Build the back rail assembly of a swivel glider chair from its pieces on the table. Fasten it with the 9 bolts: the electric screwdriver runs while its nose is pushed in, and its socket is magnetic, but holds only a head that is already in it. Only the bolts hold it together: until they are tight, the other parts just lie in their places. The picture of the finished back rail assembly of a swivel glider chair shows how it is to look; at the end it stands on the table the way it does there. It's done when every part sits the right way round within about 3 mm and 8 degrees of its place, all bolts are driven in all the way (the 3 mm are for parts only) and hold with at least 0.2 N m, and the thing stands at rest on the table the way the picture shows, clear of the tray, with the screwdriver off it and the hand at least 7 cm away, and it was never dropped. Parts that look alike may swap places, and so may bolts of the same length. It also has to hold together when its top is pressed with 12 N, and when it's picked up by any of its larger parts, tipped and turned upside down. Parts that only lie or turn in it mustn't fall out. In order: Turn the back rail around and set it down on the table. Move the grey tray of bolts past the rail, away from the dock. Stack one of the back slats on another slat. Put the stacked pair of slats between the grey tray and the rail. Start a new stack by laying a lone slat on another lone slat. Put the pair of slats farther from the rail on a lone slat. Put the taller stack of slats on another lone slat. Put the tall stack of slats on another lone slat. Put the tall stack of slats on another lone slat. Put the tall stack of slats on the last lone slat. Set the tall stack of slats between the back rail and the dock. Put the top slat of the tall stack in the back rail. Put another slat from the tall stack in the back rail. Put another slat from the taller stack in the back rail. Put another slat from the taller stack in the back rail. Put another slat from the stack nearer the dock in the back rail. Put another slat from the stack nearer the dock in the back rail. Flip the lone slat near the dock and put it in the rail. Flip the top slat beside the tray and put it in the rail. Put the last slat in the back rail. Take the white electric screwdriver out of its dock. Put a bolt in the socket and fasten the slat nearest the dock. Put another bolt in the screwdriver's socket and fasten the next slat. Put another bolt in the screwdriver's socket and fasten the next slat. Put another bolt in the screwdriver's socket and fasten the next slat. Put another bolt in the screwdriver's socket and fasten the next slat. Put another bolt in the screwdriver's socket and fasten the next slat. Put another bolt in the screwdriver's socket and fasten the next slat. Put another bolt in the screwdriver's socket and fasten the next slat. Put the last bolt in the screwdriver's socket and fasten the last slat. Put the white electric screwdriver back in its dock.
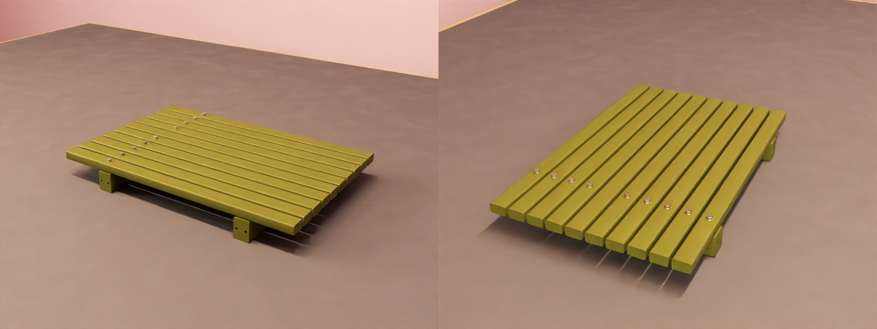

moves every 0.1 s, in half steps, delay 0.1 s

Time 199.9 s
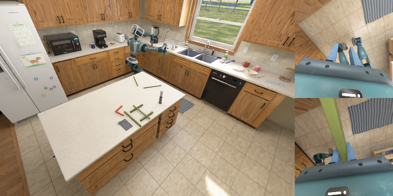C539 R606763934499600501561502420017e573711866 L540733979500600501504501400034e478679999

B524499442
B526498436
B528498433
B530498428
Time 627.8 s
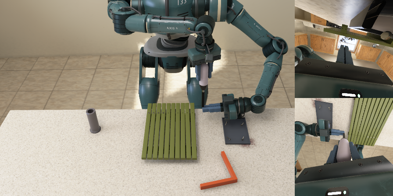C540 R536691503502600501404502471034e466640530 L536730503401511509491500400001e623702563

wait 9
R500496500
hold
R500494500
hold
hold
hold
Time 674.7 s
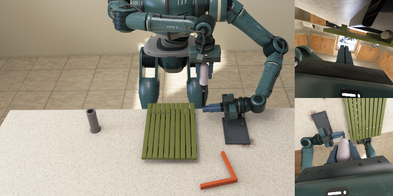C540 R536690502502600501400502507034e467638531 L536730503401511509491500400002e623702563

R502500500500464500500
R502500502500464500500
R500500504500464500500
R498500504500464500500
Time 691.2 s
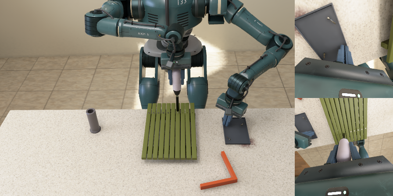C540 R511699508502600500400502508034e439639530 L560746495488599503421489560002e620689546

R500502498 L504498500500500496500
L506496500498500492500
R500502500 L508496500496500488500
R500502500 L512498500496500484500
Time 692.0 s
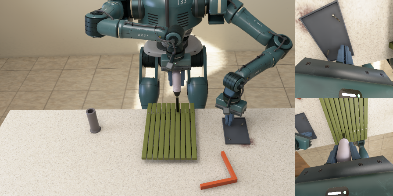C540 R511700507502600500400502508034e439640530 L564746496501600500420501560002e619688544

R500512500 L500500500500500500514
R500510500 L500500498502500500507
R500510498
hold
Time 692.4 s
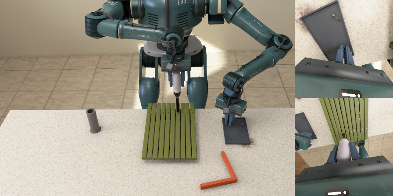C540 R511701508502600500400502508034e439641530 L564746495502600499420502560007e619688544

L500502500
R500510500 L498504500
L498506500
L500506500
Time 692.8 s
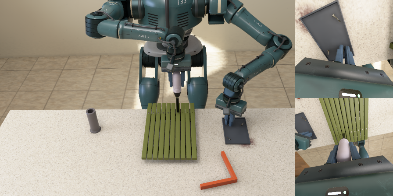C540 R511701507502600500400502508034e440641530 L564746495502600500420501560007e619688544

R500510498
hold
L500502498500500500493
hold
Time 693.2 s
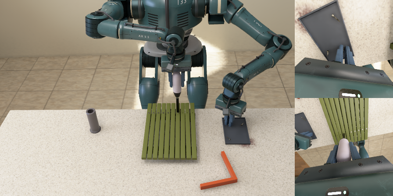C540 R511702507502600501400502508034e440641530 L563747495502600500420501560007e618689544

hold
L500502500
hold
hold
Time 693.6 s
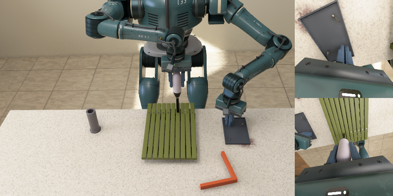C540 R511702507502600501400502508034e440641530 L563747495502600500420501560002e618689544

hold
L502496500
L502486500
L500464498
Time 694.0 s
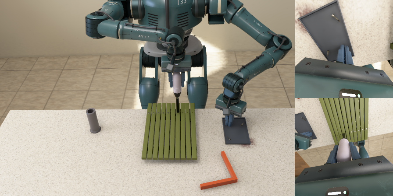C540 R511702507502600501400502508034e440641530 L564747496502600500420501560002e619689544

L498450498
L500454498
L500466500
L500484500
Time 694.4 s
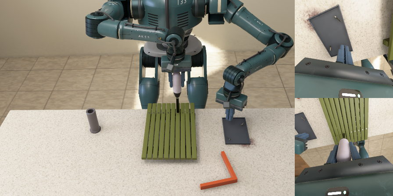C540 R511702507502600501400502508034e440641530 L563738495501600500420501560002e619686543

hold
hold
hold
hold
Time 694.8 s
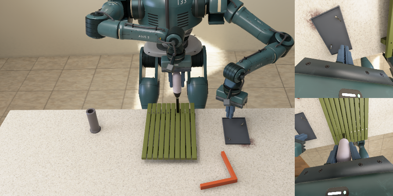C540 R511702507502600501400502508034e440641530 L564735495502600500420501560002e619685543

hold
hold
hold
L500500500500496504500
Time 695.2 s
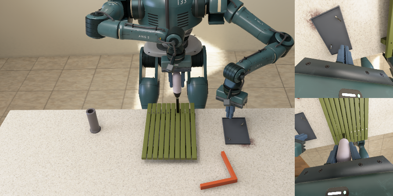C540 R511702507502600501400502508034e440641530 L563735495502600500420501560002e619685543

L496500500500488508500
R500508500 L492500502502476516500
L486500506506462526500
R498508500 L482500508510454532500
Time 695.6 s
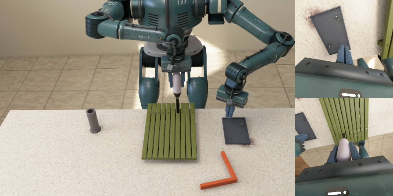C540 R511702507502600501400502508034e440641530 L563735496497600500416498555002e621685545

L482498508514450534500
L482498508518450534500
R500508500 L484500508522450534500e522500528
L484500508524452534500
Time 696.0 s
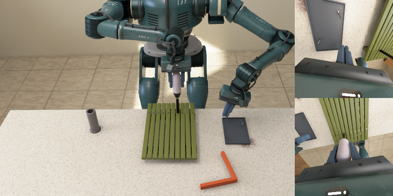C540 R511702507502600500400502508034e439641530 L558735498469595503406469516002e625687551

R500508500 L484498508526454534500
L484496506530456534500
L484496506534458532500
L484498506536460532500
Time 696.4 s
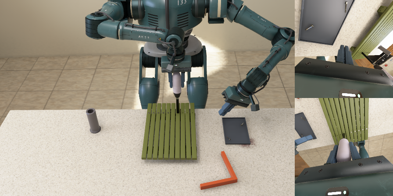C540 R511702508502600500400502508034e440642530 L554734499444583506419447474002e629688557

R498508498 L484498508540460533500
L484496508542464533500
R498508500 L484494506544468533500
L486494508546472533500
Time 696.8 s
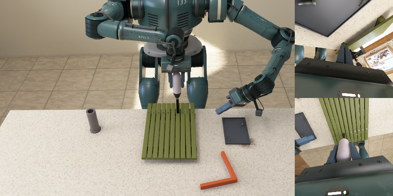C540 R511703507502600501400502507034e439642530 L550733501423564507447444437002e630691561

R500508500 L488494508548472533500
L488494508550476533500
L486494506550480531500
L484494506552484531500
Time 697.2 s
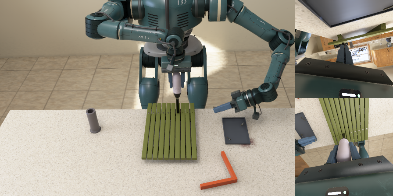C540 R511703508502600500400502508034e440642530 L547731502409539509475462411002e628695564

L484494508550488531500
R498510500 L478496508542492525500
L466500506528496516500
R498510498 L460502505514498508500
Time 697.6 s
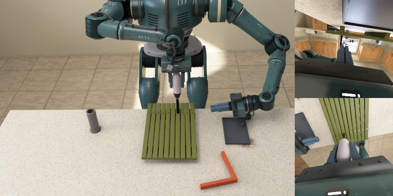C540 R511703508502600500400502508034e439642530 L545730503402517509489491401002e625701565

R500510498 L466502504
R500510500 L478504502
L490502500
hold
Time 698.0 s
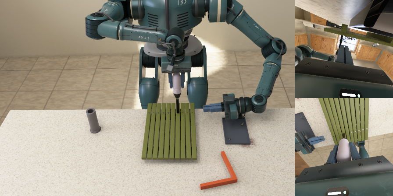C540 R511703508502600500400502508034e440642530 L537730503401510509491500400002e622704565

hold
hold
hold
hold
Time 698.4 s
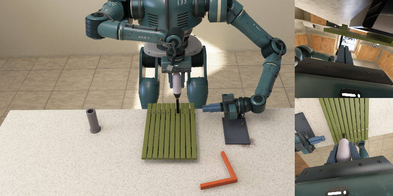C540 R511703508502600500400502508034e440642530 L536730503401511509491499400002e622704565

hold
hold
hold
hold
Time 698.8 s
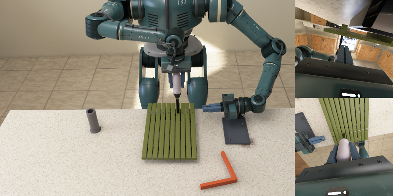C540 R511703508502600500400502508034e440642530 L536730503401511509491499400002e622704565

hold
hold
hold
hold
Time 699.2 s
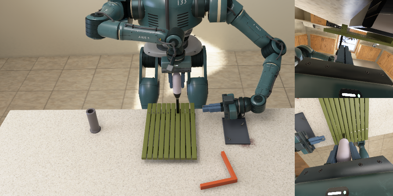C540 R511703508502600500400502508034e440642530 L536730503401511509491499400002e622704565

hold
hold
hold
hold
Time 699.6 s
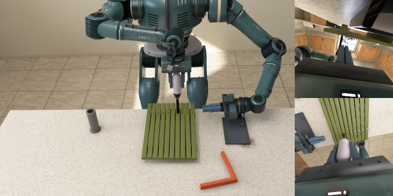C540 R511703508502600500400502508034e440642530 L536730503401511509491499400002e622704565

hold
hold
hold
hold
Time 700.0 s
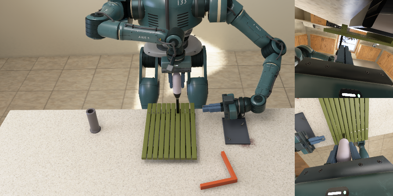C540 R511703508502600500400502508034e440642530 L536730503401511509491499400002e622704565

hold
hold
hold
hold
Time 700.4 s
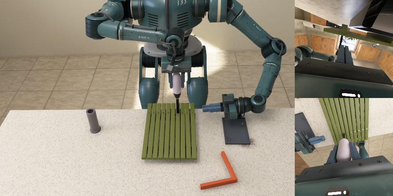C540 R511703508502600500400502508034e440642530 L536730503401511509491499400002e622704565

hold
hold
hold
hold
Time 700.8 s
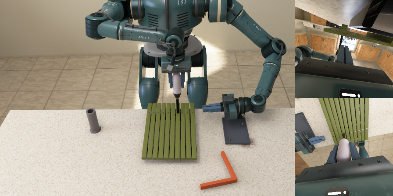C540 R511703508502600500400502508034e440642530 L536730503401511509491499400002e622704565

hold
hold
hold
hold
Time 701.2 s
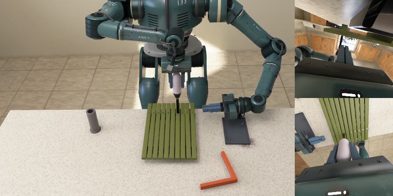C540 R511703508502600500400502508034e440642530 L536730503401511509491499400002e622704565

hold
hold
hold
hold
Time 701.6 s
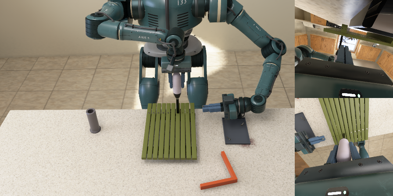C540 R511703508502600500400502508034e440642530 L536730503401511509491499400002e622704565

hold
hold
hold
hold
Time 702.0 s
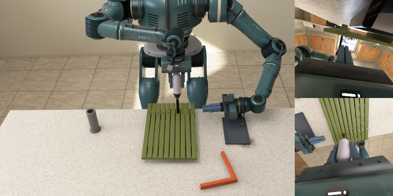C540 R511703508502600500400502508034e440642530 L536730503401511509491499400002e622704565

hold
hold
hold
hold
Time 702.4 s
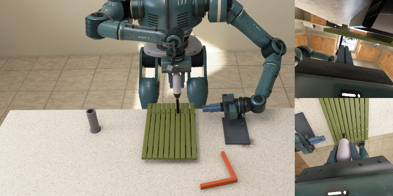C540 R511703508502600500400502508034e440642530 L536730503401511509491499400002e622704565

hold
hold
hold
hold
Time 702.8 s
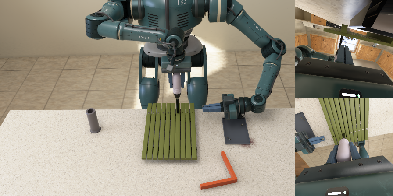C540 R511703508502600500400502508034e440642530 L536730503401511509491499400002e622704565

hold
hold
hold
R498498498
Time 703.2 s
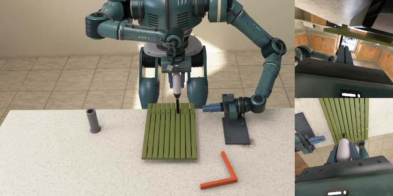C540 R511703508502600500400502508034e440642530 L536730503401511509491499400002e622704565

R498480498
R504458498
R512430498e512462506
R536432494
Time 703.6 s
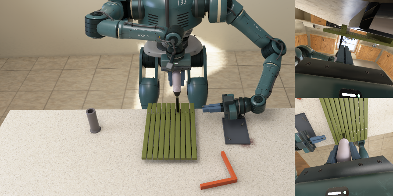C540 R511698507502600500400502508034e440640530 L536730503401511509491499400002e622704565

R566448487
R582466483
R582474483
R558484489
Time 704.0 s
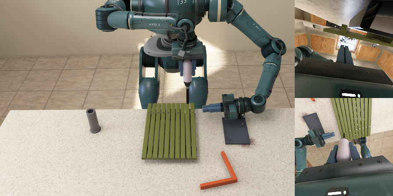C540 R524686505502600501400502508034e453635530 L536730503401511509491499400002e622704565

R532494494e534496506
R512500498
R504502500
R500504500
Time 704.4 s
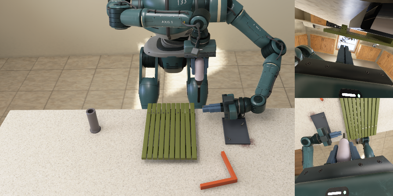C540 R532685503502600500400502508034e463635531 L536730503401511509491499400002e622704565

hold
hold
hold
hold
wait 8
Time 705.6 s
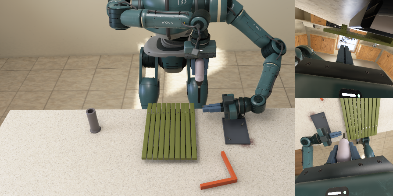C540 R532686503502600500400502508034e463635531 L536730503401511509491499400002e622704565

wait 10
R504502500
R512506500
R518508500
R520510498
R514512498
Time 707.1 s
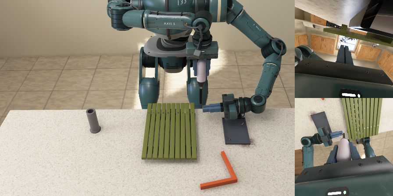C540 R534687503502600500400502508034e465636531 L536730503401511509491499400002e622704565

R506510498
R502506500
R500504500
R500502500
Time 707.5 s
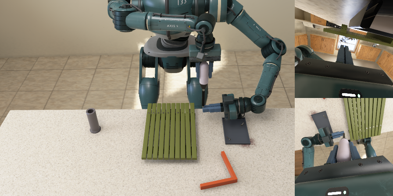C540 R536690503502600500400502508034e467637531 L536730503401511509491499400002e622704565

R500502500
R500502500
hold
R500500500500492500500
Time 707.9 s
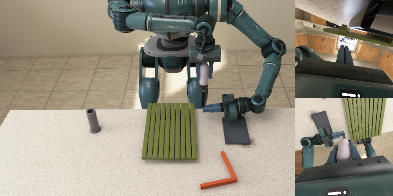C540 R536690503502600500400502508034e467638531 L536730503401511509491499400002e622704565

R500498500500478500500
R500498500500468500500
R502500500500464500500 L500498500
R502500500500464500500e502500500
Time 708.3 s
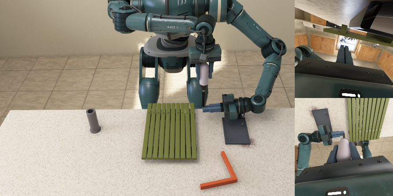C540 R537690503502600500400502493034e467639531 L536730503401511509491499400002e622704565

R502500502500464500500
R500500502500464500500
R498502502500464500500
R498502500500464500500
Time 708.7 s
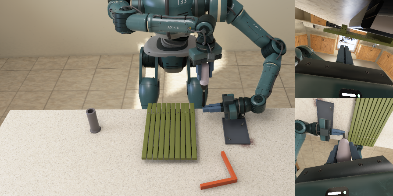C540 R537690503501600501405502469034e467639531 L536730503401511509491499400002e622704565

R500500500500464500500
R500496498500492500500e502496502
R500496498500544500500
R500496500500582500500
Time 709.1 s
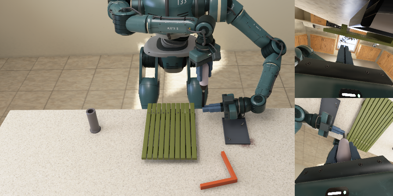C540 R537691503501600501415502448034e467640530 L536730503401511509491499400002e622704565

R500498500500590500500e500486504
R500498500500592500500
R500498502500590500500
R500498502498590500500e498488504
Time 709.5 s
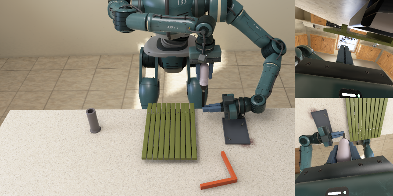C540 R537691503502600501400502502034e467638531 L536730503401511509491499400001e622704565

R498498500500590498500
R498498500
R500498500500476500500
R502500500500424500500e502504498
